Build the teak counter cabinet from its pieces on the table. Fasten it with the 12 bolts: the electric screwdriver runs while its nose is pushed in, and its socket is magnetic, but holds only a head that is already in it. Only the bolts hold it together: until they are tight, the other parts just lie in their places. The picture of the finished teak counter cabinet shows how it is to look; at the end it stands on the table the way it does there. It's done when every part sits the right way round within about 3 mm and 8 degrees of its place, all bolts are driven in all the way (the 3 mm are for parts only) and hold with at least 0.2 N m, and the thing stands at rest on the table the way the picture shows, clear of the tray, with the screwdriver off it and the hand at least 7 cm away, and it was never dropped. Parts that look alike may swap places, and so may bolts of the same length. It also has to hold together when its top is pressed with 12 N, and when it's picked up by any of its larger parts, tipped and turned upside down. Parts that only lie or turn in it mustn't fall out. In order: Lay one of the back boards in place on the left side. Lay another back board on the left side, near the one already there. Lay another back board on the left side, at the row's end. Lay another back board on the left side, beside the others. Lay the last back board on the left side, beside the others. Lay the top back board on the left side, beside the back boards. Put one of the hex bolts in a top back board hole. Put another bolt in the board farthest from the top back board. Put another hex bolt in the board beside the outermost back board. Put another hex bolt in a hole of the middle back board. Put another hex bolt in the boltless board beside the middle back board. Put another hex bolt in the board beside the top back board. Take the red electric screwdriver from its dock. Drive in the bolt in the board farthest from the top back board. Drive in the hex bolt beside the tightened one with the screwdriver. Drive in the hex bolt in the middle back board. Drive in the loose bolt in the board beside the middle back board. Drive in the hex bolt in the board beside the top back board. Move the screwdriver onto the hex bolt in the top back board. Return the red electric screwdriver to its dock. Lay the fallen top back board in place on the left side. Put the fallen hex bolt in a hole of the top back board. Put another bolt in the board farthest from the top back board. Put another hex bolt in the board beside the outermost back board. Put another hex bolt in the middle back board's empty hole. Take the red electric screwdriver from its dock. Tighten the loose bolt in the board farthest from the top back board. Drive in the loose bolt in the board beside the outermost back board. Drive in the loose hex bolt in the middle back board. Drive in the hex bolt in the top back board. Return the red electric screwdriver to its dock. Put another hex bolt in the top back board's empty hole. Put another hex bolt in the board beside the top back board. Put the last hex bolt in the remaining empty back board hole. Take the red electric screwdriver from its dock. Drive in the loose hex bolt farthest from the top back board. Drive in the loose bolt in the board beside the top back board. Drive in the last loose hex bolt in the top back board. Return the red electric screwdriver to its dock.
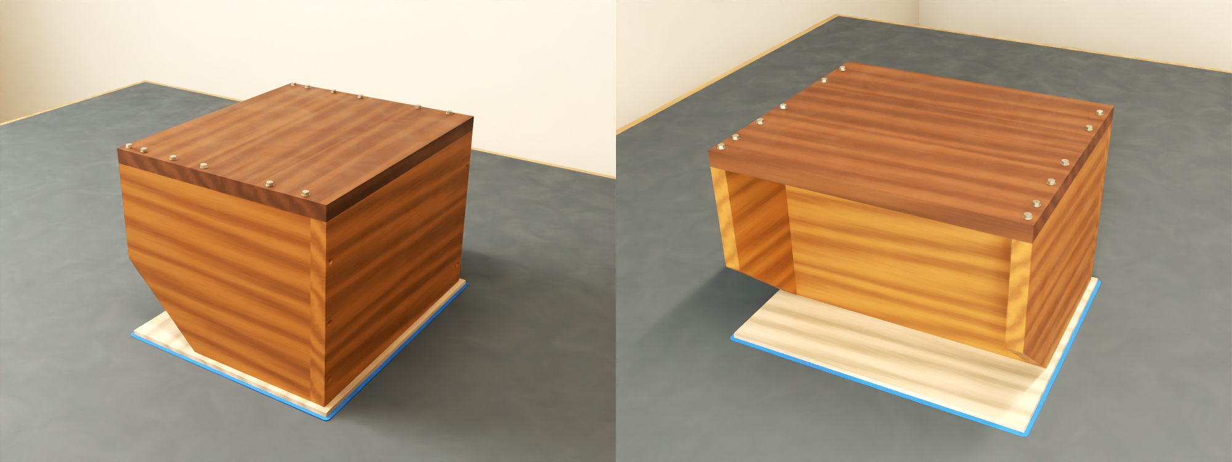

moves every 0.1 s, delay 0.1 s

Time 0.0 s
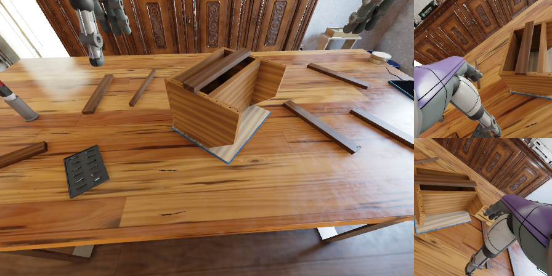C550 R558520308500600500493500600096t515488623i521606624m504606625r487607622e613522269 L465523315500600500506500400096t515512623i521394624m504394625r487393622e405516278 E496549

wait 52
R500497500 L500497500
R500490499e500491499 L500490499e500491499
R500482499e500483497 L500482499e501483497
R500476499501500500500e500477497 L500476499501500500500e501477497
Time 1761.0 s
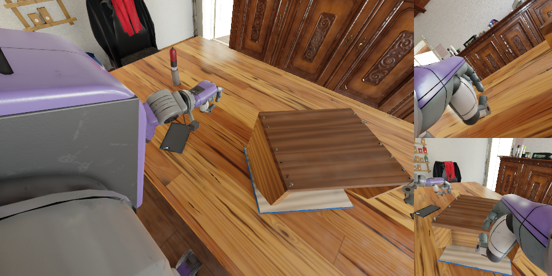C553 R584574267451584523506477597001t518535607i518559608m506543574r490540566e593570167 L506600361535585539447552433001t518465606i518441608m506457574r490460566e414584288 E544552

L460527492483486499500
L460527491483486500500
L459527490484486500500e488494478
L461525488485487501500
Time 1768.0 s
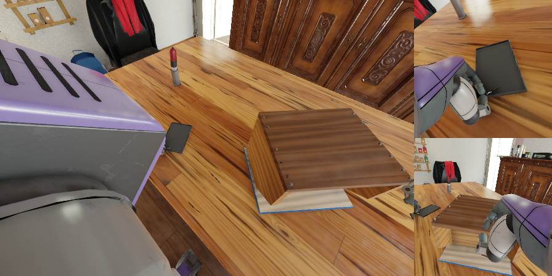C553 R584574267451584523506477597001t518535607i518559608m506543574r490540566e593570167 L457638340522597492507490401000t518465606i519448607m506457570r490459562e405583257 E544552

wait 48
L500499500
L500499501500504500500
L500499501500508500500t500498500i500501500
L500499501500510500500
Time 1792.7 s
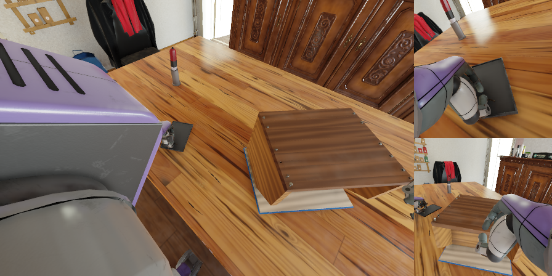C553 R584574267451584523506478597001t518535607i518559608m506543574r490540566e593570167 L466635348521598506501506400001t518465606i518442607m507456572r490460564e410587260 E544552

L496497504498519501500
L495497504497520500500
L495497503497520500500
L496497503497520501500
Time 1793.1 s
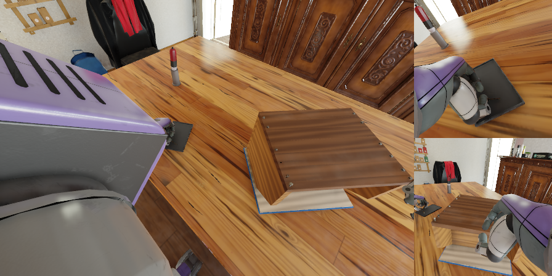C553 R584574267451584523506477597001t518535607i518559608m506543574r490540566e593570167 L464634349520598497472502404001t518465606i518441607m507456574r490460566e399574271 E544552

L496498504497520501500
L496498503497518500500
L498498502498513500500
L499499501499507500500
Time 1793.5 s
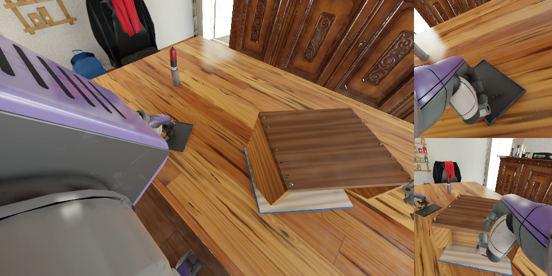C553 R584574267451584523506478597001t518535607i518559608m506543574r490540566e593570167 L462633350517598488447499415001t518465606i518441607m507456574r490460566e393556285 E544552

L500499500499503500500
hold
hold
hold
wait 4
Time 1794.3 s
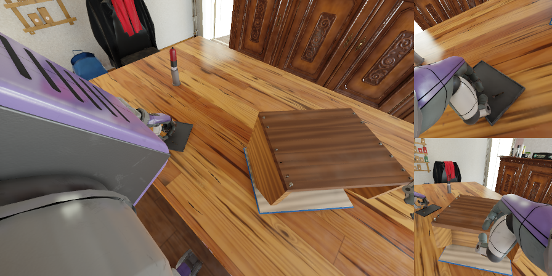C553 R584574267451584523506478597001t518535607i518559608m506543574r490540566e593570167 L462632350516598486443498418001t518465606i518441607m507456574r490460566e393552289 E544552

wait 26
L501502499
L504504497
L508506494
L510508492500499500500
L509508493
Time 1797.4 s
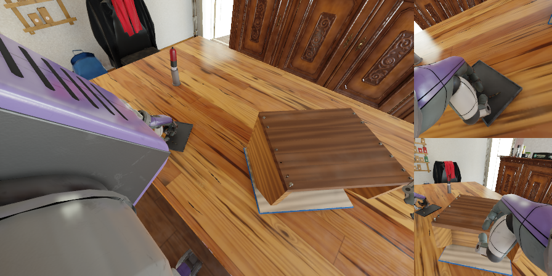C553 R584574267451584523506478597001t518535607i518559608m506543574r490540566e593570167 L464634349516598486443498418001t518465606i518441607m507456574r490460566e394554289 E544552

L506507495
L503507497
L501506499
L500505500
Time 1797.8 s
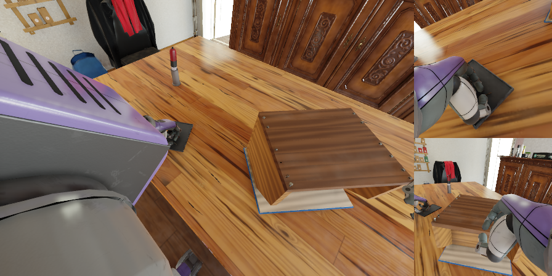C553 R584574267451584523506478597001t518535607i518559608m506543574r490540566e593570167 L467637347516598486444498417001t518465606i518441607m507456574r490460566e395558288 E544552

L500504500
hold
Li500499501
Lt499501501
hold
Li499499501
L499502500
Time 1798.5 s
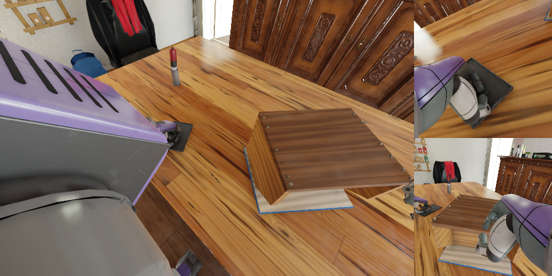C553 R584574267451584523506478597001t518535607i518559608m506543574r490540566e593570167 L467639347516598487444498417001t517465606i518441607m507456574r490460566e395559288 E544552

Li499499501
hold
L499503500t499502501
L499504500
Li499498502
Lt500502501i499498502
Lt500502502
L499504499
hold
Li499497502
Lt500498501i500502501
Lt500496501i500504501
hold
Lt500497500i501505500
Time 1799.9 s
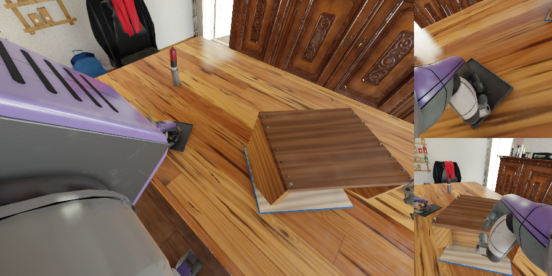C553 R584574267451584523506477597001t518535607i518559608m506543574r490540566e593570167 L467639347517598487444498417000t518463606i519443608m507456574r490460566e395559288 E544552

Li501504500
Lt499498500
L499504499t500501500i499500500r500500499
Lt500500499i500501499m500500497r500500497
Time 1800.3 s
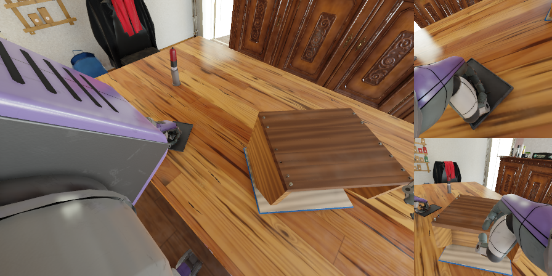C553 R584574267451584523506477597001t518535607i518559608m506543574r490540566e593570167 L467639347517598487444498417000t518461606i520448607m507456574r490460566e396559288 E544552

hold
L499502499i500501500m500500497r500500497
L499500499t500500501i500500501m500500497r500500497
L499495499r500499498
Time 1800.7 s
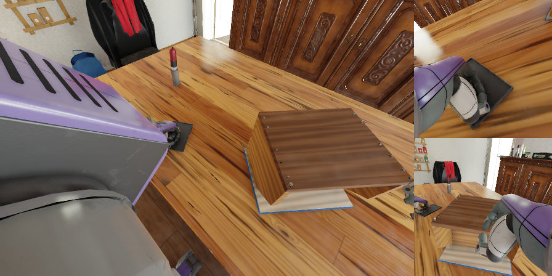C553 R584574267451584523506478597001t518535607i518559608m506543574r490540566e593570167 L467639347516598487444498417000t518461605i519448606m507456571r490460563e396559288 E544552

L499489500
L500484500r500500501
L500482500i500501500m500500501
L500483500
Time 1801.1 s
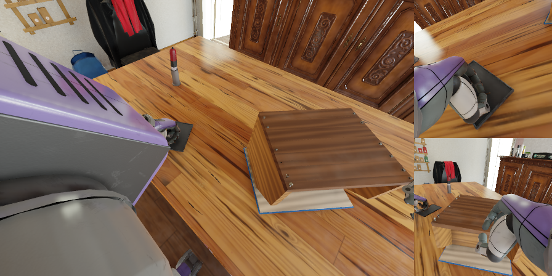C553 R584574267451584523506478597001t518535607i518559608m506543574r490540566e593570167 L467635347516598486444498417000t518461606i519447607m507456569r490459561e394557287 E544552

L500487500
L500492500t500499500
hold
hold
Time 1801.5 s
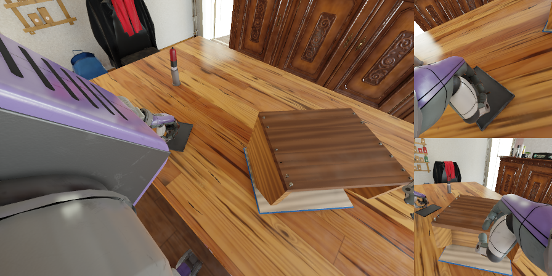C553 R584574267451584523506478597001t518535607i518559608m506543574r490540566e593570167 L466629347516598486444498417000t518461606i519448608m507456570r490459562e393555286 E544552

hold
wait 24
L501499500
L502498499501501500500
L505496497501503499500
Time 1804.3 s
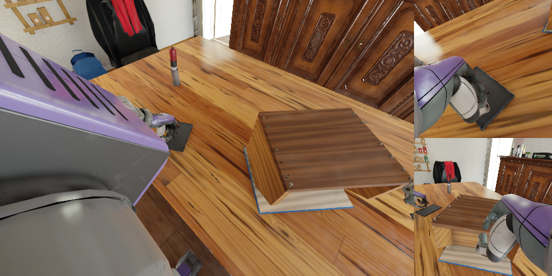C553 R584574267451584523506478597001t518535607i518559608m506543574r490540566e593570167 L467629346516598486444498417000t518461606i519448608m507456570r490459562e393555286 E544552

L507495495501506498500
L509493494502507498500
L512492493503508498500
L515490492503510498500
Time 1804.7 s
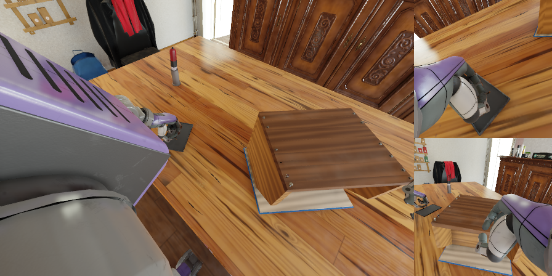C553 R584574267451584523506478597001t518535607i518559608m506543574r490540566e593570167 L469626345517598487438501422000t518461606i519448608m507456570r490459562e393553287 E544552

L517488490504513497500e500487510
L518486489505515497500
L519485488505516496500
L520485487505516496500
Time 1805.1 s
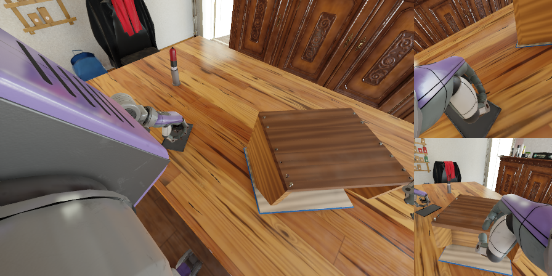C553 R584574267451584523506478597001t518535607i518559608m506543574r490540566e593570167 L478620340519598491423509437000t518461606i519448608m507456570r490459562e393547291 E544552

L519486489505515496500
L518486489506515496500
L518486489506515496500
L517488489506515496500
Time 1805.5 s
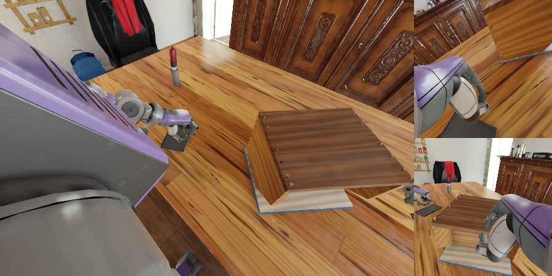C553 R584574267451584523506478597001t518535607i518559608m506543574r490540566e593570167 L485614336523597494412518456000t518461606i519448608m507456570r490459562e393545293 E544552

L517488489506516495500
L516488489507516495500
L516488490507515495500
L516487490507515495500e504503506
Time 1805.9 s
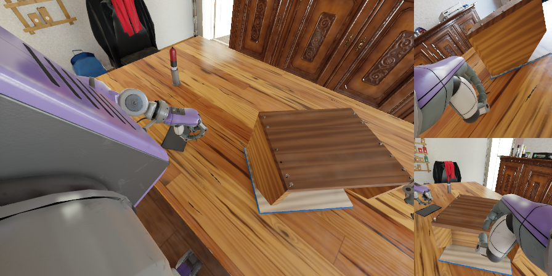C553 R584574267451584523506478597001t518535607i518559608m506543574r490540566e593570167 L493609331528596498406527479000t518461606i519448608m507456570r490459562e395545296 E544552

L516487489507515495500
L515488490508515495500
L513490491507514495500
L513490491507514495500
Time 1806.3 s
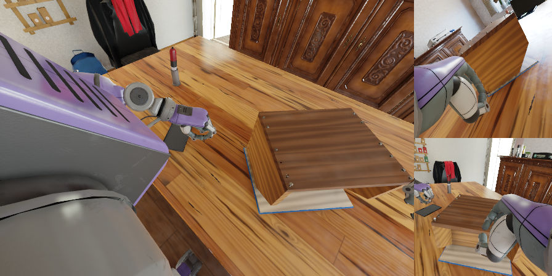C553 R584574267451584523506478597001t518535607i518559608m506543574r490540566e593570167 L500603327535594502406535504000t518461606i519448608m507456570r490459562e397547298 E544552

L513490490508514494500
L514490490508514494500
L513490491507514494500
L513490492507514494500e507503509
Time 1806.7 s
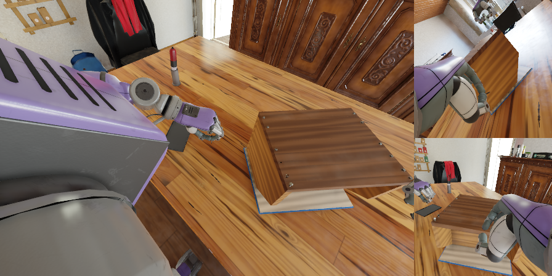C553 R584574267451584523506478597001t518535607i518559608m506543574r490540566e593570167 L506599322543590505413540528000t518461606i519448608m507456570r490459562e399550301 E544552

L512490492508513494500
L512491491508513493500
L512491491508513493500
L512490491507513493500e509503510
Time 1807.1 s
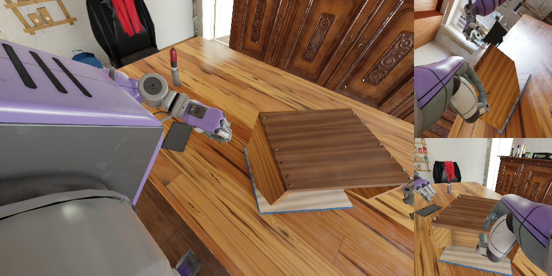C553 R584574267451584523506478597001t518535607i518559608m506543574r490540566e593570167 L512595319553585505425543551000t518461606i519448608m507456570r490459562e403553305 E544552

L513490491508514492500
L513490491508513492500
L512490491508513492500
L512491491508513492500
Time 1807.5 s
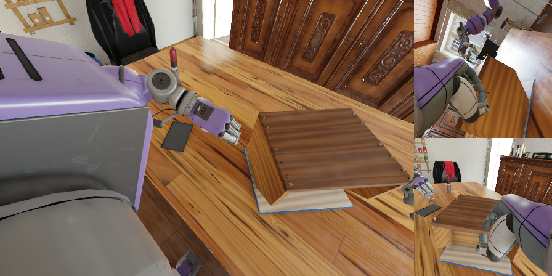C553 R584574267451584523506478597001t518535607i518559608m506543574r490540566e593570167 L518590315563578504442543569000t518461606i519448608m507456570r490459562e407555309 E544552

L512491492508513492500
L512491493508513492500
L512492492507512491500e515514506
L512491492507512491500
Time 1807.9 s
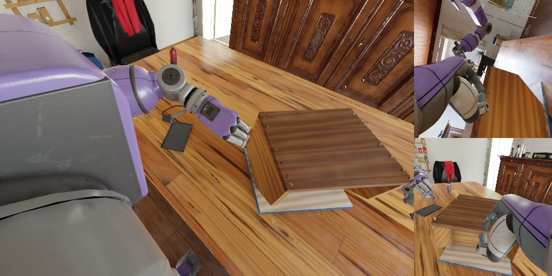C553 R584574267451584523506478597001t518535607i518559608m506543574r490540566e593570167 L524586311572569500462539584000t518461606i519448608m507456570r490459562e413561311 E544552

R499500501 L512491492507513491500
R497500504501500498500 L512491492507513491500
R494501508502500497500 L512491492507512490500
R490501511503499496500 L512491492507512490500
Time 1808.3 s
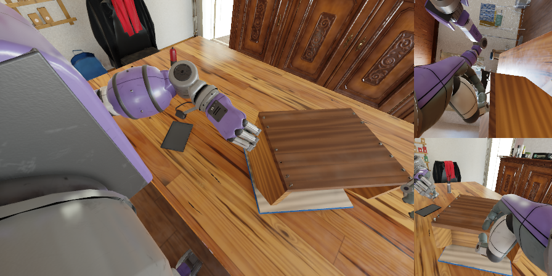C553 R583574268452585523506477597001t518535607i518559608m506543574r490540566e593570167 L529581307580559492485533593000t518461606i519448608m507456570r490459562e420568314 E544552

R487501515504499494500 L512491492507512490500
R484501520505500492500 L512492492506512490500
R480502524506500491500 L512492493506512490500
R476503528507499489500 L512491493506512490500
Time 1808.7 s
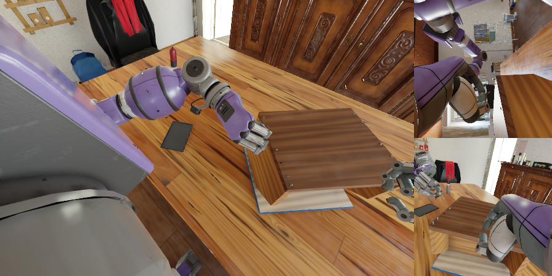C553 R578575275460587527503471596001t518535607i518559608m506543574r490540566e593573172 L535577303586547482507524597000t518461606i519448608m507456570r490459562e430574315 E544552

R472504533508499487500 L513491492506512489500
R471504534508499486500 L513492492505511489500
R473504532508499487500 L511493493504510490500
R475503529508499488500 L510493494504510491500
